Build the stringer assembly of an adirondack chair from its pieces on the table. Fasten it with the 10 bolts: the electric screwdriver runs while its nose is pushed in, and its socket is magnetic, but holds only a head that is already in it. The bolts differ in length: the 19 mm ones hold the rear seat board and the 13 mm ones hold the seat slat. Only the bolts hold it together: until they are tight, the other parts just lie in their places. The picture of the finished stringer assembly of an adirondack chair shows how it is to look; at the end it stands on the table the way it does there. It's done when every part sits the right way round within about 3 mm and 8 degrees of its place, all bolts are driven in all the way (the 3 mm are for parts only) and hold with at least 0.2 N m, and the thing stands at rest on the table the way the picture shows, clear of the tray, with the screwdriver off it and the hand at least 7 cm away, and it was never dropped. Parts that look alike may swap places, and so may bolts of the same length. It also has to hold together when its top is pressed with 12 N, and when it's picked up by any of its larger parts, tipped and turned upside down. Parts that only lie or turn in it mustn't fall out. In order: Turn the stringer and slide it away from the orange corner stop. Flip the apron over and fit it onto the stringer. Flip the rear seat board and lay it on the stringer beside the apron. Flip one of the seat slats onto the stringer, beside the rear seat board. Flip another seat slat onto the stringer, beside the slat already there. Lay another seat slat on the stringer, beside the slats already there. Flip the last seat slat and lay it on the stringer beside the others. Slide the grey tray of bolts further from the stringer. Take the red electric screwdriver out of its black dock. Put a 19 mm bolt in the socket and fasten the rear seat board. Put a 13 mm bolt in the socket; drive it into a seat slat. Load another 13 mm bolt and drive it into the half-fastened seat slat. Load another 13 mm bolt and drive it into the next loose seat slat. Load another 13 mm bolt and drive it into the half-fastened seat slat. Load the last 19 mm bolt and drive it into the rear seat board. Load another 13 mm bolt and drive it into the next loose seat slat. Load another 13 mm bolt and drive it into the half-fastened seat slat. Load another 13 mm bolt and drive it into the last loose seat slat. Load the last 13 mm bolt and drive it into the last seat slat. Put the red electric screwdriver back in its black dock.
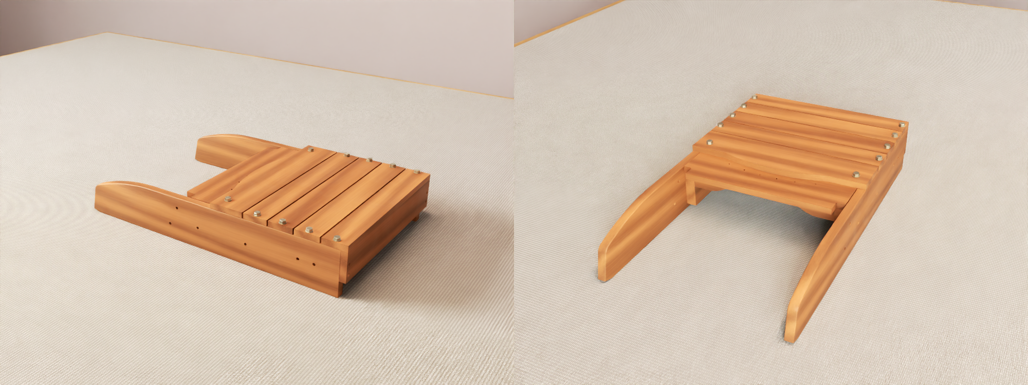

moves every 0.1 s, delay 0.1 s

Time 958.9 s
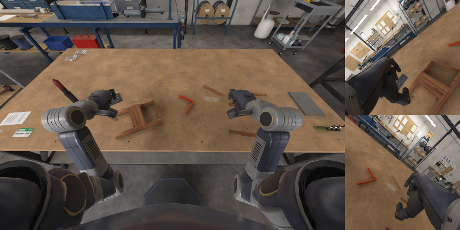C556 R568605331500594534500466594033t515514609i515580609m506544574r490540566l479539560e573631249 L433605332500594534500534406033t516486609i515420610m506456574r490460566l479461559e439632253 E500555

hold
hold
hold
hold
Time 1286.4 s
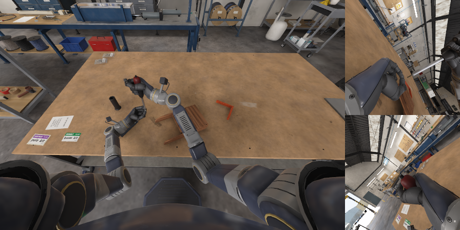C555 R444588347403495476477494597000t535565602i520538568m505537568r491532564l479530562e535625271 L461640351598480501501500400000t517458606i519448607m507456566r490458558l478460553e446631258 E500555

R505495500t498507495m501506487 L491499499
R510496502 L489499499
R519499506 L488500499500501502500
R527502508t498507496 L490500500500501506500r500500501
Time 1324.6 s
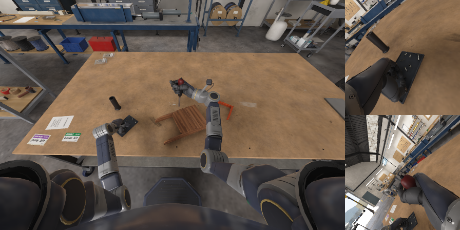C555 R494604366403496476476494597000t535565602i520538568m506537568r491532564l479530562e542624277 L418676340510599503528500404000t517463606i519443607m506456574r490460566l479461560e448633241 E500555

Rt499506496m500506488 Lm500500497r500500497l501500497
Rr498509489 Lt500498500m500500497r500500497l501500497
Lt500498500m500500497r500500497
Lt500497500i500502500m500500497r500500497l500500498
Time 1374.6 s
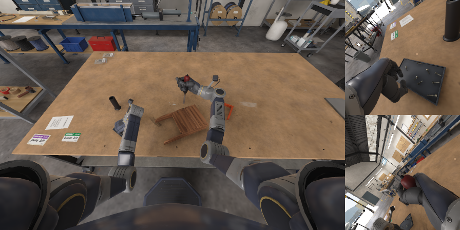C555 R502604371403496476476495597000t535565602i520538568m506537568r491532564l478531561e543620283 L421670337496599511595500531001t517465606i518441608m507457574r490460566l479461559e451630263 E500555

Rm499506489 L498499500500468499500
L498499499500468499500
L497499499500468500500
L497499500500470500500
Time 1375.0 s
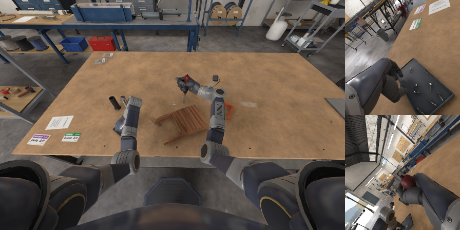C555 R502604371403496476476495597000t535565602i520538568m505537568r491532564l478531561e543620283 L420670337492599508569500572001t517465606i518441608m507457574r490460566l479461559e453624276 E500555

L498499500500474500500
L499499499500481500500
Rm500506489 L499499499500488500500
L500499499500494500500
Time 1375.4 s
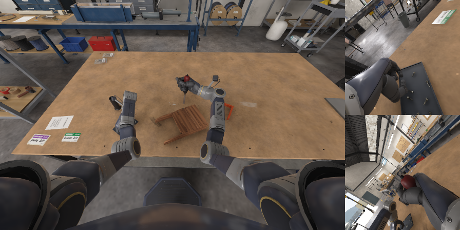C555 R502604371403496476476495597000t535565602i520538568m505537568r491532564l478531561e543620283 L420670337489599504537500593001t517465606i518441608m507457574r490460566l479461559e453618286 E500555

L500499499500498500500
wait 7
Rm501506489
hold
hold
hold
Rm500506489
hold
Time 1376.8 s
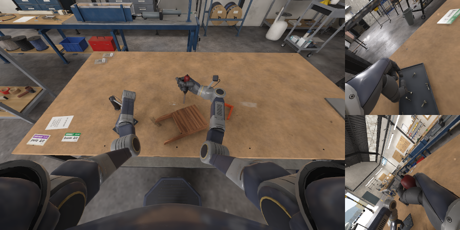C555 R502604371403496476476495597000t535565602i520538568m505537568r491532564l478531561e543620283 L420670337489599503532500595001t517465606i518441608m507457574r490460566l479461559e453617288 E500555

hold
hold
hold
Rr498510491
hold
hold
Rt499506497m499506489
hold
hold
Rr499509490
Rm500506489
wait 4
Rr500510491
hold
hold
hold
Rt498506495
Rm501506489r499509490
L500499499500499500500
L497500499500497500500
Rm500506489 L494502500500494500500
Rt499505497 L490504503500491500500
L487506504501488500500
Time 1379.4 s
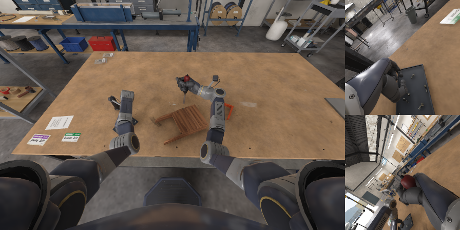C555 R502604371403496476476495597000t535566601i520538568m506537568r491532564l478531561e543620283 L418671338489599502525501597001t517465606i518441608m507457574r490460566l479461559e452616289 E500555

Rl501509487 L487508503501488500500
Rl500509487 L491509502500491500500
L496507500500495500500
Rr498509490 L499505499
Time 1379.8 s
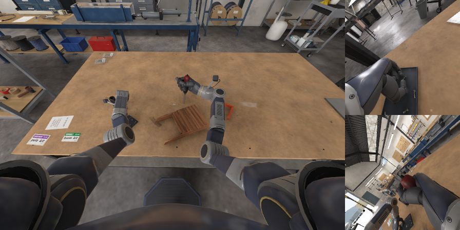C555 R502604371403496476476495597000t535566601i520538568m506537568r491532564l479531561e543620283 L413674339488599501510501599001t517465606i518441608m507457574r490460566l479461559e447610295 E500555

L500504498
hold
Rt499505497 L500502498i500500501
hold
hold
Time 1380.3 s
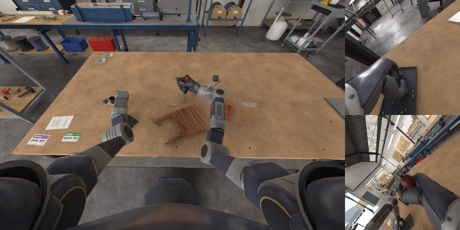C555 R502604371403496476476495597000t535566602i520538568m506537568r490532564l478531561e543620283 L413675340488599501509500600000t517464606i518442607m507457574r490460566l479461559e445609296 E500555

Rm499506489
Lt500500501i500501501
Rr499510491 Li500501500
Rm500506489 Lt500497499i500503499m500500498r500500499l500500499
Rt499504497 Lt501495498i501504498m500500497r500500497l501500497
Lm500500497
Lm500500497r500500497
Rr500509490 Li500502500m500500497r500500497l500500498
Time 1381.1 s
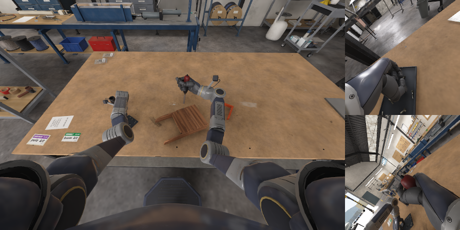C555 R502604371403496476476495597000t535565602i520538568m505537568r491532564l478531561e543620283 L413676339488599501509500600000t518460604i519446605m507457571r490460563l479460557e445609296 E500555

Lt500498500m500500497l500500498
Lm500500497r500500497l500500498
Rt498505498 Li500502500m500500497r500500497l500499498
Li500503500m500500497l500499498
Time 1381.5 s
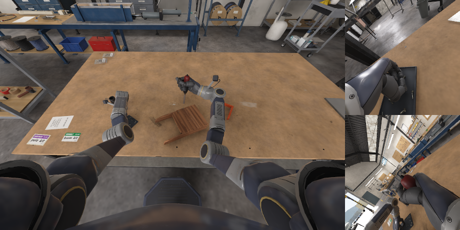C555 R502604371403496476476495597000t535565601i520538568m505537568r491532564l478531561e543620283 L413676339488599501509500600000t518460604i519446606m507457568r491460560l479460555e445609296 E500555

Lt500497499m500500497r499499498l500499498
Ll500499498
Lt500496499m500499498e495499500
Rr499509490 L501501499r500499499
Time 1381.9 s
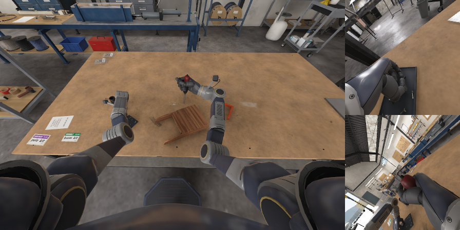C555 R502604371403496476476495597000t535565603i520538568m505537568r491532564l478531561e543620283 L412676339488599501509500600000t518460605i519447606m507457564r490459557l479459552e445609296 E500555

L501499498m500499499
Rt499505496 L501496498i501504499m500499499r500499499
Rm501506489 L501493498r500499499
L500491499t501496498
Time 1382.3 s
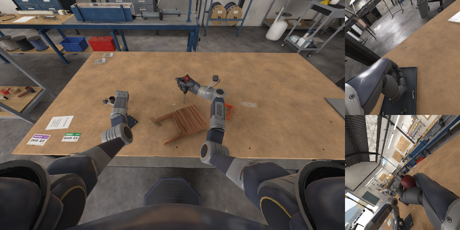C555 R502604371403496476476495597000t535565603i520538568m505537568r491532564l478531561e543620283 L413675339488599501510500600000t518459605i519446607m507455563r490458557l478459551e445609296 E500555

L500492498r500499499
Rt499505497m500506489 L500495499i500504498
hold
hold
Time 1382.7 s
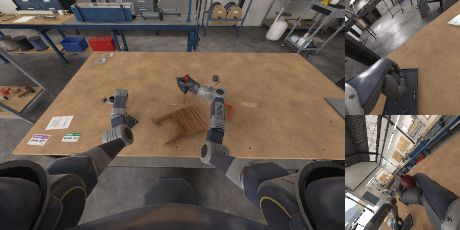C555 R502604371403496476476495597000t535565602i520538568m506537568r491532564l478531561e543620283 L413673339489599501510500600000t518460605i519447607m507455562r490457556l478459551e445610295 E500555

Rr498510491
hold
L501498498
hold
Ri502508487
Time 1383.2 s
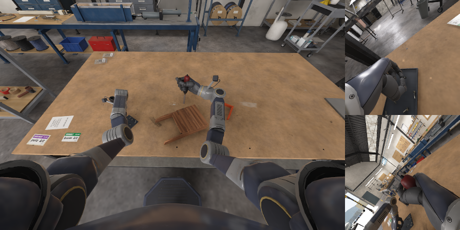C555 R502604371403496476476495597000t535565602i520538568m506537568r490532564l478531561e543620283 L413672339488599501510500600000t518460606i519447607m507455562r490457556l478459551e445610295 E500555

hold
Rr499509490 L500499499500502500500
L500498499500504500500
L500497498500506500500
Ri501508487 L500495498500508500500
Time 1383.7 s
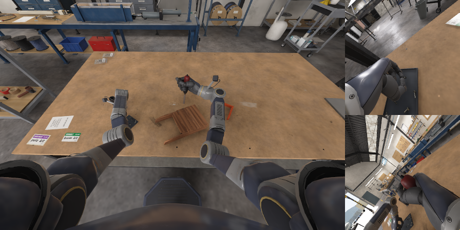C555 R502604371403496476476495597000t535565602i520538568m506537568r491532564l478531561e543620283 L413672339489599501512500599000t518460606i519447607m507455562r490457556l478459551e446610295 E500555

Rm499506489 L500494499500510500500
L500494499500512500500
L500493499500514500500
L500492498500516500500
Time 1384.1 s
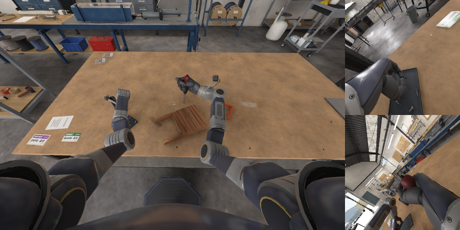C555 R502604371403496476476495597000t535565602i520538568m505537568r491532564l478531561e543620283 L413670339489599503527500596000t518460606i519447607m507455562r490457556l478459551e447614291 E500555

Rm500506489 L500492498500518500500
L500492499501518500500
Rr500510490 L500491499501518500500
L500491499500518501500
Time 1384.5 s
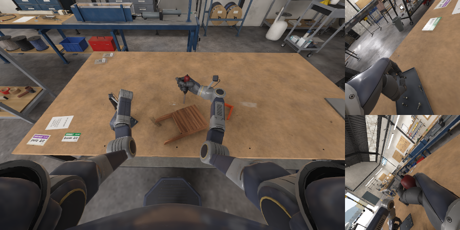C555 R502604371403496476476495597000t535565602i520538568m505537568r491532564l478531561e543620283 L412667339491599506551500586000t518460606i519447607m507455562r490457556l478459551e449619285 E500555

L500492499500518501500
L501492500500518500500
L501492500500518500500
L500492499500518500500
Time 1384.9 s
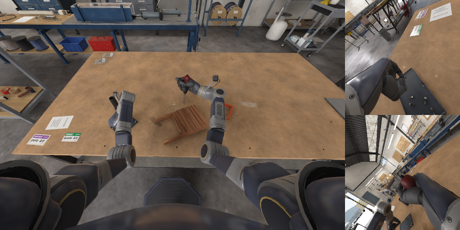C555 R502604371403496476476495597000t535565602i520538568m505537568r491532564l478531561e543620283 L413663340492599508573500569000t518460606i519447607m507455562r490457556l478459551e449623279 E500555

Rr499509490 L500492499500518500500
L501492499500519500500
L502493499500519500500
L502493499500518500500
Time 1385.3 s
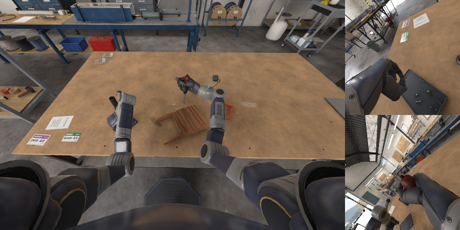C555 R502604371403496476476495597000t535565602i520538568m505537568r491532564l478531561e543620283 L413660340495599510589500545000t518460606i519447607m507455562r490457556l478459551e448627272 E500555

Rm501506489 L502493500500518500500
Rl499509488 L501492500501518500500
Rr498509490 L501492500501518500500
L502493499500518500500
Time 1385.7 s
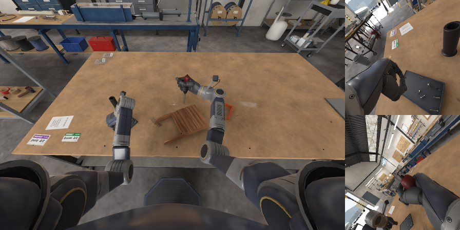C555 R502604371403496476476495597000t535565602i520538568m506537568r491532564l478531561e543620283 L413657341498599511598500519000t518460606i519447607m507455562r490457556l478459551e447629265 E500555

Rm500506489 L502493499500518500500
Ri501508487 L502493500500518500500
L503494500500518500500
Rl500509487 L503493500501518500500
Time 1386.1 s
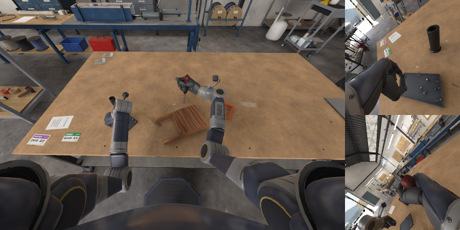C555 R502604371403496476476495597000t535565602i520538568m506537568r490532564l478531562e543620283 L414654341501599510600500491000t518460606i519447607m507455562r490457556l478459551e446631260 E500555

Rr499510491 L503493500501518500500
L503493500500518500500
L503494500500518500500
L502494500501518500500
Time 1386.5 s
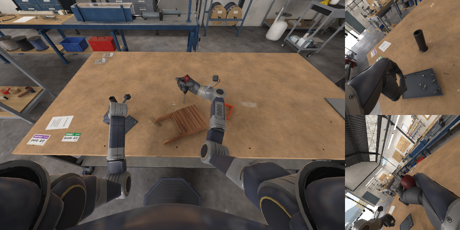C555 R502604371403496476476495597000t535565602i520538568m506537568r491532564l478531562e543620283 L416652342504599510593500464000t518460606i519447607m507455562r490457556l478459551e446632255 E500555

Rm499506489 L503493500501518500500
L503493500500518500500
L504494500500519500500
L504494500500518500500
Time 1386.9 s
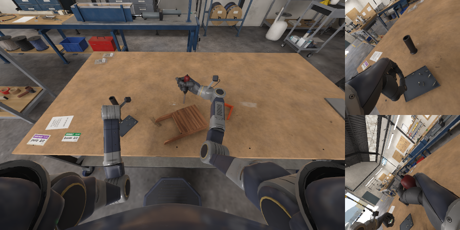C555 R502604371403496476476495597000t535565602i520538568m505537568r491532564l478531562e543620283 L417649342506599508580500440000t518460606i519447607m507455562r490457556l478459551e446633252 E500555

Rm500506489 L504494500500518500500
Rr500509490 L504494500500518500500
L504494500501518500500
L504494501501518500500
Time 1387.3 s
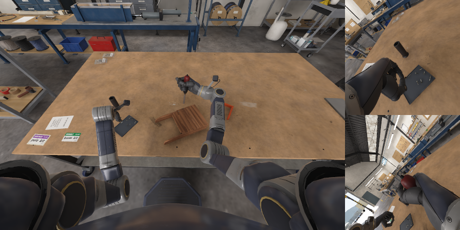C555 R502604371403496476476495597000t535565602i520538568m505537568r491532564l478531562e543620283 L419647343508599506560499420000t518460606i519447607m507455562r490457556l478459551e446633251 E500555

Rl500509486 L504495500500519500500t500495498
L505495500500519500500
Rr499509490 L505494501500518499500
L505494500500517498500
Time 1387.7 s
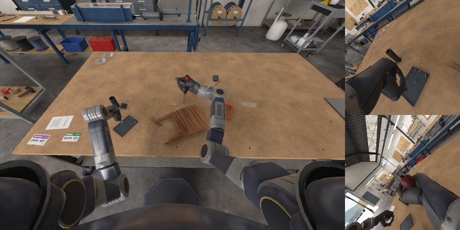C555 R502604371403496476476495597000t535565602i520538568m505537568r491532564l478531561e543620283 L421645344510599504535500406000t518459606i519447608m507455562r490457556l478459551e445632252 E500555

L505494500501515497500
L506495500501513495500
Rt499506497 L506494501501511493500
Rl501509487 L506494501500509490500
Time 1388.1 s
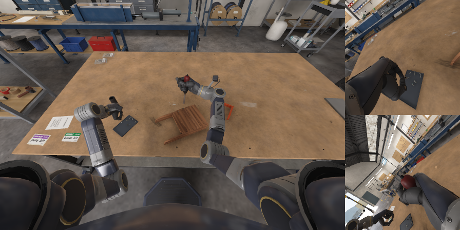C555 R502604371403496476476495597000t535565602i520538568m505537568r491532564l478531561e543620283 L424643344515599502512500401000t518459606i519447608m507455562r490457556l478459551e443632256 E500555

R499498498 L507494501500506488500
R498498497m501506489 L508493501501504486500
R494496496 L509493501501502484500
R489492494 L510494501500501482500
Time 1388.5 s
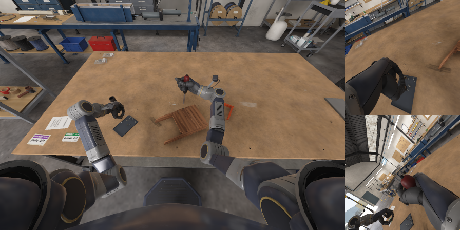C555 R502604371403496476476495597000t535565603i520538568m505537568r491532564l479531561e543621283 L427640345532595500502500400000t518459606i519447608m507455562r490457556l478459551e441631260 E500555

R484489492r498509490 L510495501500500481500
R479488489m500506489 L510495501500500482500
R474485487l500509487 L510496502500500482500
R470482485t498506495 L511496502500499482500
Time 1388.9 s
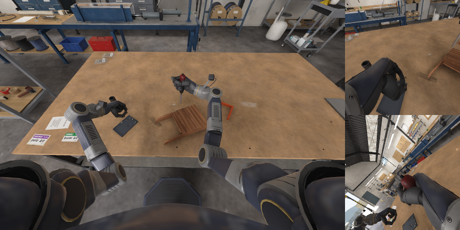C555 R495600368403496476476495597000t535565603i520538568m506537568r491532564l479531561e540622280 L433638346556583500501499400000t518459606i519447608m507455562r490457556l478459551e440630262 E500555

R466480483 L512496501500499482500
R462479481 L513497501500500481500
R461477481r499510491 L514498502501500481500
R461477482 L514498502501500482500
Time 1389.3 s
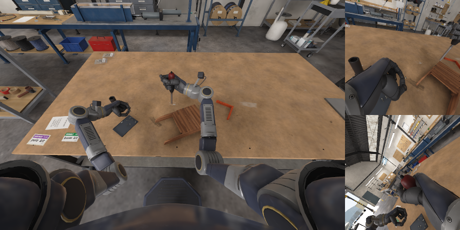C555 R480592361403496476476495597000t535566601i520538568m506537568r490532564l479531561e536624275 L438636347577564500501499400000t518459606i519447608m507455562r490457556l478459551e440630262 E500555

R462479482t499505497 L514499501500500482500
R464481482 L515499501500500482500
R467483484m499506489 L515499502500500482500
R471486487 L516500502500500482500
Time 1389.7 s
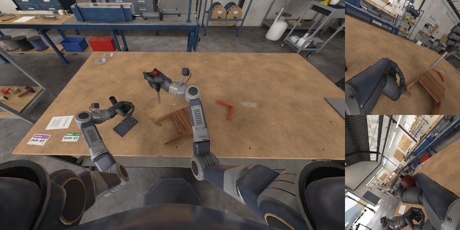C555 R463584353403496476476495597000t535566601i520538568m506537568r491532564l479531561e532624272 L445634349592540501501500400000t518459606i519447608m507455562r490457556l478459551e442630261 E500555

R474491489 L517500502500500481500
R478494491l499508487 L516500502500499482500
R482498493r500509490 L517501501500500483500
R486501496 L517501501500500483500
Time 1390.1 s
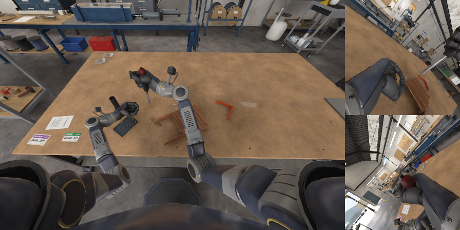C555 R451580349403496476476495597000t535566602i520538568m505537568r491532564l478531561e529623271 L452634350599513501501500400000t517459606i519447608m507455562r490457556l478459551e445631259 E500555

R490503497m500506489 L515500501500500485500
R493504498 L513500501500500487500
R495503498t499504497l500509487 L511501501500499489500t501495497
R496502499 L509501500500499492500
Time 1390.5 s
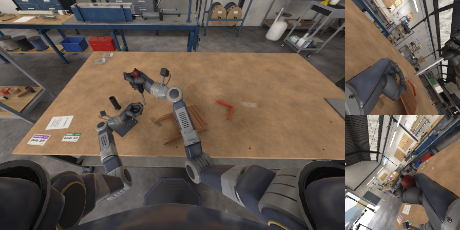C555 R446581348403496476476495597000t535566602i520538568m505537568r491532564l478530561e527623271 L459633351599490501501500400000t517459606i519447608m507455562r490457556l478459551e446631258 E500555

R498501499 L506500499500500495500
R499501499l500509487 L504499500500500496500
Rr499510491
Rt499504498
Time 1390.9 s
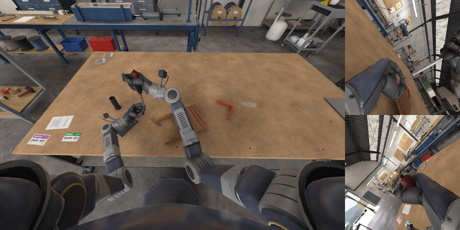C555 R444582348403496476476495597000t535566601i520538568m505537568r491532564l478531561e527623271 L461633352598480501501500400000t518459606i519447608m507455562r490457556l478459551e447632257 E500555

hold
hold
Li501505497
Lt501490494i502510494m500500502r500500501
Rm501506489r498509490 Lt502485490i503514490
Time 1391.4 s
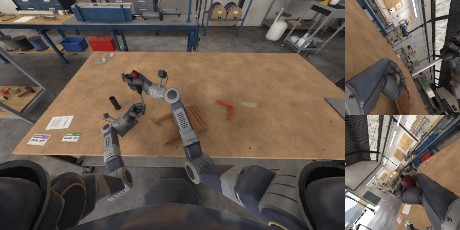C555 R444582348403496476476495597000t535565602i520538568m505537568r491532564l478531561e527623271 L461633352598480501501500400000t518459606i519447608m507455562r490457556l478459551e447632257 E500555

Lm500500501
Lt503484489i503515489m500500499r499500500
Rl501509487
Lr500499499
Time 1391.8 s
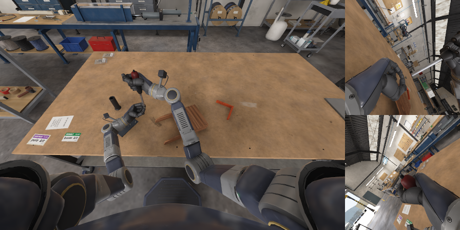C555 R444582348403496476476495597000t535565602i520538568m506537568r490532564l478531561e527623271 L461633352598480501501500400000t518459606i519447608m507455563r490457557l478459551e447632257 E500555

Rm500506489e512502508 Le504500504
hold
R502499499 L502499499
Rr499510491
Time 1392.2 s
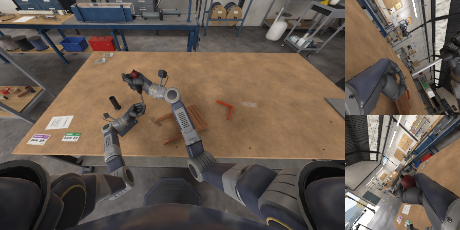C555 R444582348403496476476495597000t535565602i520538568m506537568r490532564l479531561e530623273 L461633352598480501501500400000t518459606i519447608m507455563r490457556l478459551e448631258 E500555

Rt498505497
Rl500509487
Rm499506489
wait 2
Rt499505497r500509490
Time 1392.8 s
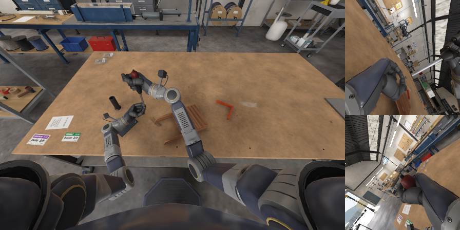C555 R444582348403496476476495597000t535565602i520538568m505537568r491532564l478530561e530623272 L461633352598480501501500400000t518459606i519447608m507455563r490457556l478459551e448631258 E500555

hold
hold
hold
Rm500506489
hold
hold
hold
Rr499510491
Rl499508487
hold
hold
hold
Rm501506489
Rl500509487
Rr498509490
hold
Rl500509487
Rm500506489
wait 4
Rr499510491
Rm499506489
R501501499
R502503499
R503505500
R503506500r500509490l501509487
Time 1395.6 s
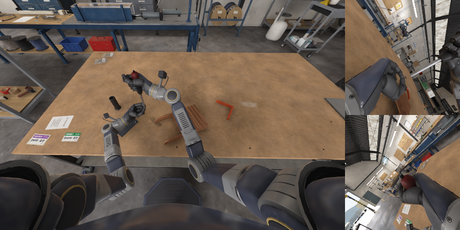C555 R444583348403496476476495597000t535565602i520538568m505537568r491532564l478531561e530623272 L461633352598480501501500400000t518459606i519447608m507455563r490457556l478459551e448631258 E500555

R502506500
R501504499
R501503499
R501502499
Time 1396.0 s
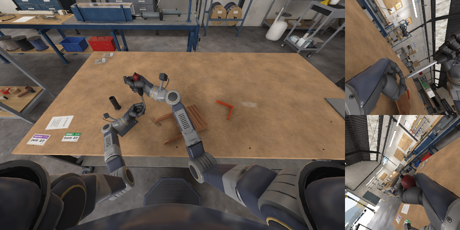C555 R444586348403496476476495597000t535565602i520538568m505537568r491532564l479531561e531624271 L461633352598480501501500400000t518459606i519447608m507455563r490457556l478459551e448631258 E500555

R501502499m500506489
R501502498
R500503498t499505496 L501498499
R499503498r499510491l500509487
